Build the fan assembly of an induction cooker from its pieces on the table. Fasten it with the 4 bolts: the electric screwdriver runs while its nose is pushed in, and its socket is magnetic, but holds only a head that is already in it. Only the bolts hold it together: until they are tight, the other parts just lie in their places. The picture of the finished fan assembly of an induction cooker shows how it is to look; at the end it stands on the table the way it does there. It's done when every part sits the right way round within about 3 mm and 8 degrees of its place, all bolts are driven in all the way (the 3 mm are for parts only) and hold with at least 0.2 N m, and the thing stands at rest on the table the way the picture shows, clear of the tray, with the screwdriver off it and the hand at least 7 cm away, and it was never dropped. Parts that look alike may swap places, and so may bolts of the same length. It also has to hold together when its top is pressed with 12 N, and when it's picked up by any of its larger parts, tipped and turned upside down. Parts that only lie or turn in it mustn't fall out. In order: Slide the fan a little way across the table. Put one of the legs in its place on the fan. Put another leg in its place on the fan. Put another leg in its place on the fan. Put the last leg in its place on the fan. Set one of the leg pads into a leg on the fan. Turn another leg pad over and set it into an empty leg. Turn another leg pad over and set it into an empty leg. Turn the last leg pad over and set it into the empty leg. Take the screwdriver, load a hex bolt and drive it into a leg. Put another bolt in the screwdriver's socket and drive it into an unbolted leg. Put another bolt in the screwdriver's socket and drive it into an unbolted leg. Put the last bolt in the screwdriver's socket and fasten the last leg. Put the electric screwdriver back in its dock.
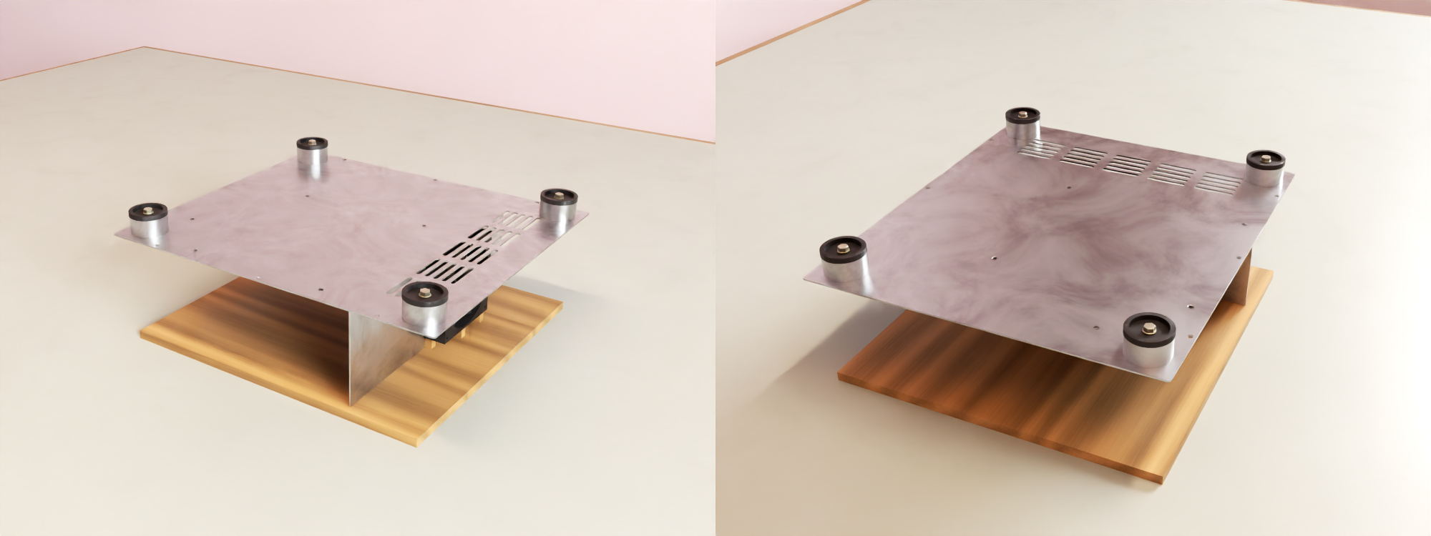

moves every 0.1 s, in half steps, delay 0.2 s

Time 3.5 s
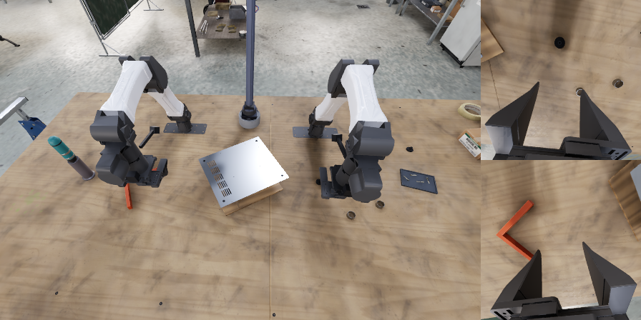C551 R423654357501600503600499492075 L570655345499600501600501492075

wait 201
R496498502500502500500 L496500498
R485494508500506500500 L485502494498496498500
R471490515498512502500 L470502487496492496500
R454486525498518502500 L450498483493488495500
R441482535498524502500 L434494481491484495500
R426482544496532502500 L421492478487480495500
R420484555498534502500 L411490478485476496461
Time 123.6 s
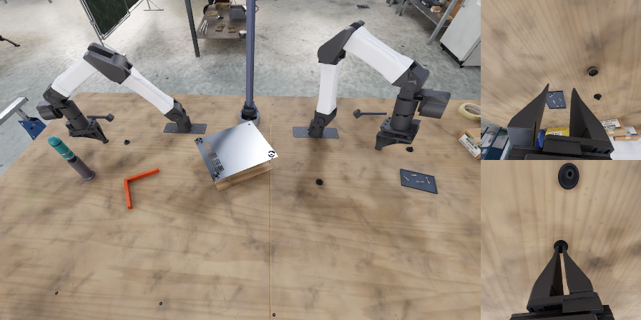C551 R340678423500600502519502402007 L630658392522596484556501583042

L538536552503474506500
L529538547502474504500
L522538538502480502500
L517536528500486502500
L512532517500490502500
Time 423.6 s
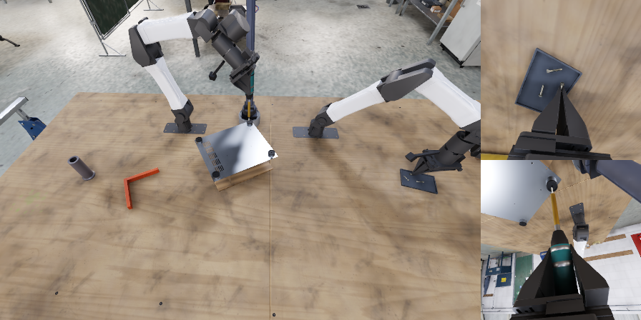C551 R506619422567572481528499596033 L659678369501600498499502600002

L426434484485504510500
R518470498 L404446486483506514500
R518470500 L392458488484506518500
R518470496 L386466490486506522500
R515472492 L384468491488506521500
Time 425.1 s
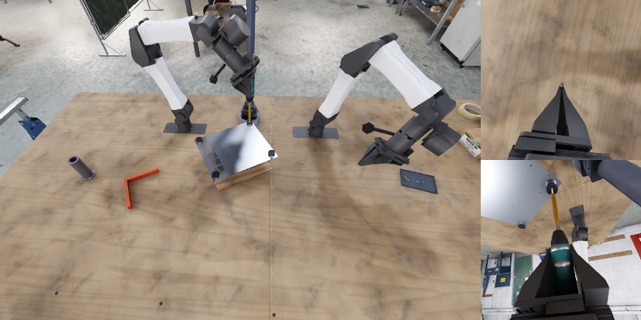C551 R507621422567572481528499596033 L590651361454586479505526597002

R515472494 L387464500503508528500
R516472500496500484500 L390464502505508528500
R516470502496498484500 L394464506507508525500
R518470502 L400466507509508525500
R516470496 L409470510509508523500
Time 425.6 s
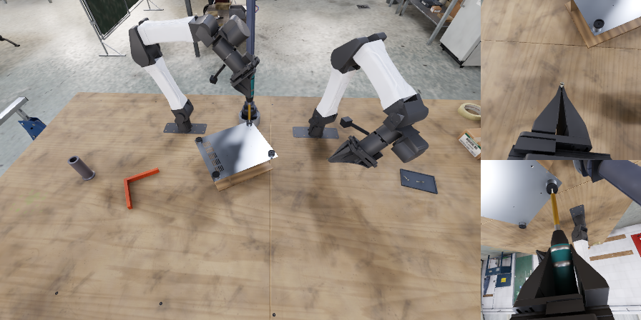C551 R506622422567572481528499596033 L563643361434574486506523597002

R515470490496502484500 L417474509508508521500
R515472490 L428480506510508517500
R515472490 L440486505510506515500
R515472494 L454490503509504513500
R516470500496500484500 L464494504509504511500
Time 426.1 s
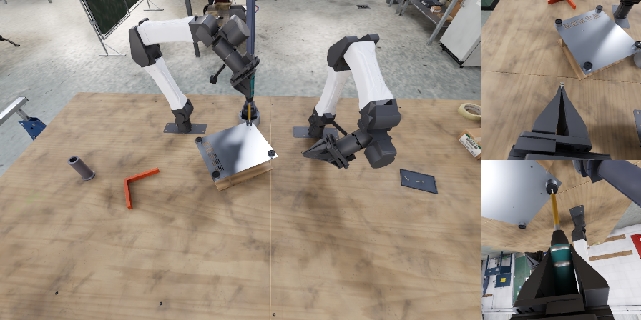C551 R506622421567572481528499596033 L543637362423563496509517598002

R518472500496498486500 L474498505507504507500
R518476498 L480498504505502506500
L482498502505502506500
L484498502505502506500
L488498501
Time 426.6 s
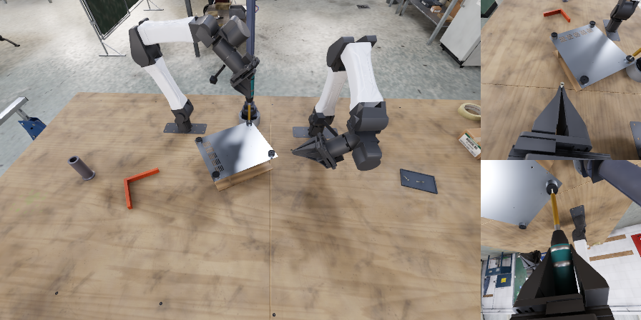C551 R506622422567572481528499596033 L537636363419559500510514599002

hold
hold
hold
hold
hold
hold
hold
hold
L496500498
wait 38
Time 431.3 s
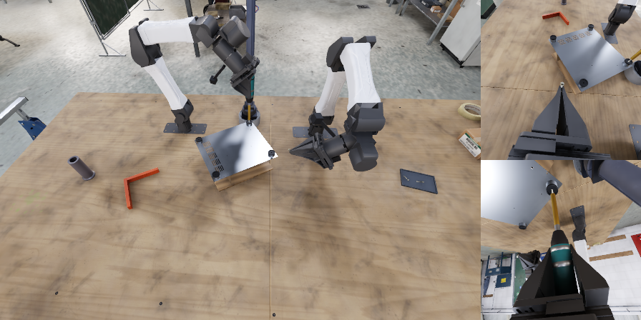C551 R506622422567572481528499596033 L535635363418558502511513599002

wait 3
R516474498496500484500
R514476498
R512476501496500482500
R512474499
R510474499
R510478499496500486500
R510478499497500488500
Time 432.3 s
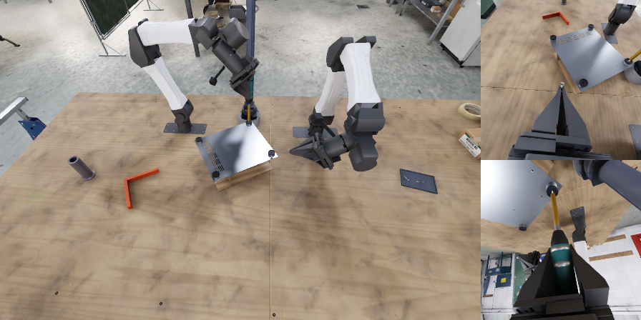C551 R506624422567572481528499596033 L535635363418558502511513599002

R512476499
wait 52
R514474498
R514470496496500486500
R516468496
R516464496497500488500
R516462496
R519462494
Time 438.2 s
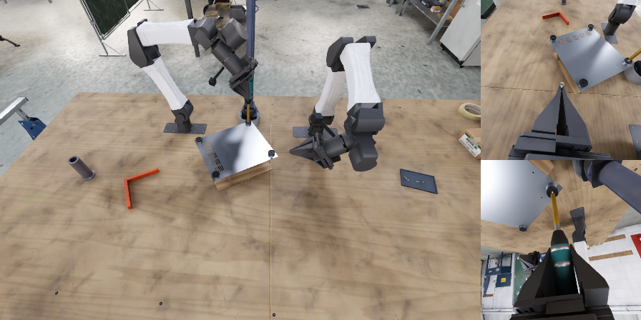C551 R505624422567572481528499596033 L535636363418558502511513599002

R520464496496500486500
R520466496
R517468494496500484500
R520472496496500482500
R520474496
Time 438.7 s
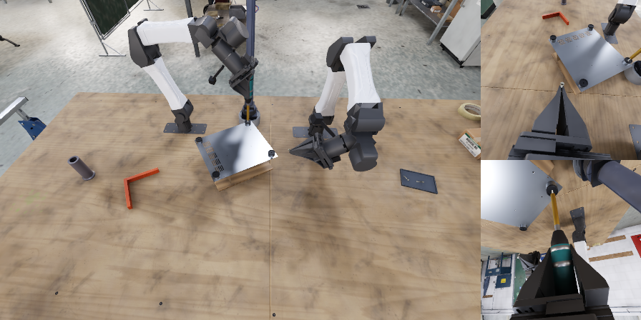C551 R505623422566572481528499596033 L535636363418558502511513599002

R518476496
R514478498
R512480497497500488500
R512480497
hold
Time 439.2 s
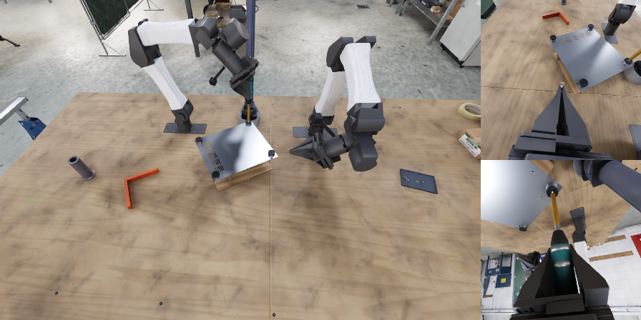C551 R506624422567572481528499596033 L535636363418558502511513599002

hold
hold
hold
hold
hold
hold
hold
hold
hold
hold
hold
hold
hold
hold
hold
hold
hold
hold
hold
L496500498502500502500
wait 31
R514480500
R514480502497498488500
R514478498497500488500
R511478493497502488500
R511478491
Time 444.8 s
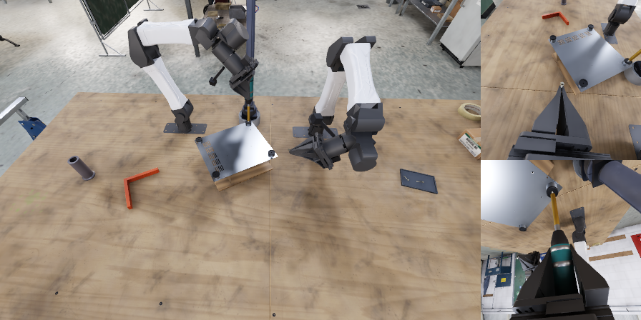C551 R506624422567572481528500596033 L535636363418558502511512599002

R511478493497502488500
R513480494
R514480500497500488500
R514480500497498488500
R514480502
R514482496
R513482493499502488500
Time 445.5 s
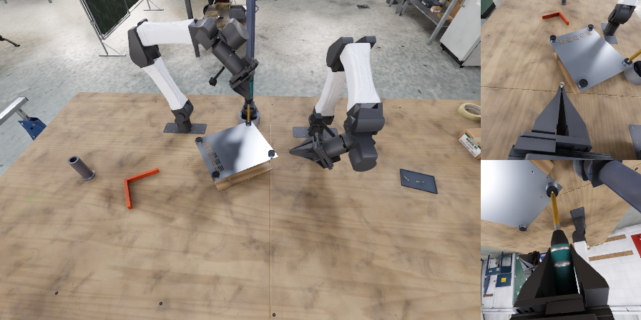C551 R506624422567572481528500596033 L535636363418558502511512599002

R513482489
R513482489497502488500
R513482494
R516482500497498488500
R516482502
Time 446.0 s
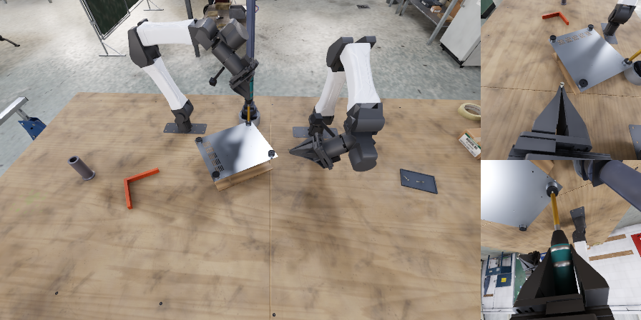C551 R506624422567571481528499596033 L535636363418558502511512599002

R516480502
R516480498
R515482490497502488500
R515482488
R515480490
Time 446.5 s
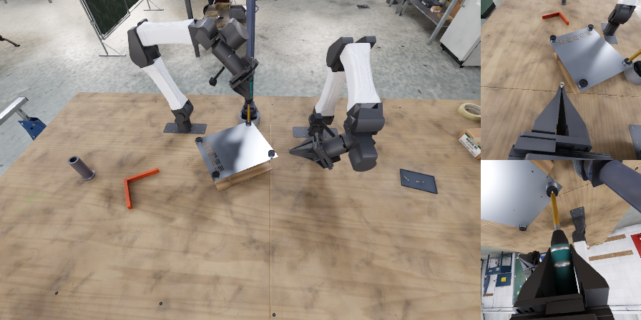C551 R506624422567571481528500596033 L535636363418558502511512599002

R515480494
R516480498497498488500
R518480500
R516478500
R516478496
R515478492497502488500
R515478490
R515480490497502488500
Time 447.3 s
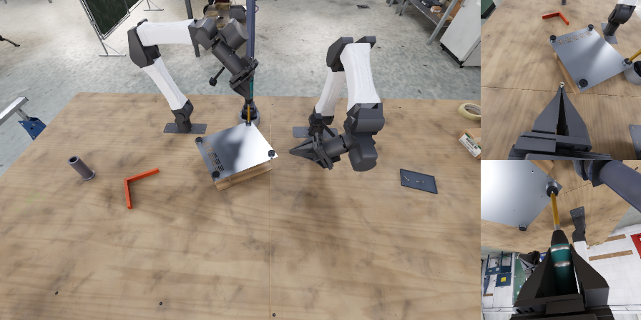C551 R506624422567571480528500596033 L535636363418558502511512599002

R515478494
R516478500497498488500
R516478502
R516480500
R516480498
R515480492497502488500
R515480490
R515480490497502488500
R515480494
R518480498497500488500
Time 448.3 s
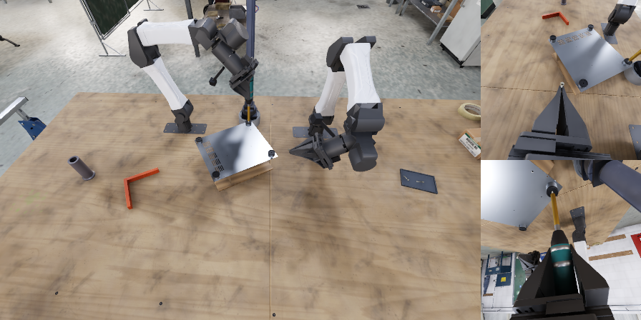C551 R506624422567571480528500596033 L535636363418558502511512599002

R518480502497498488500
R518480500
R518480500497498488500
hold
hold
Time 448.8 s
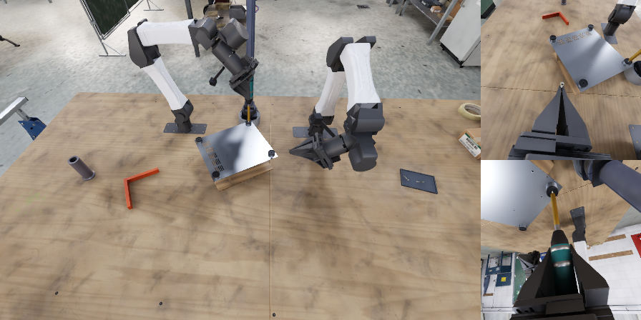C551 R506624422567571481528500596033 L535636363418558502511512599002

hold
hold
hold
hold
hold
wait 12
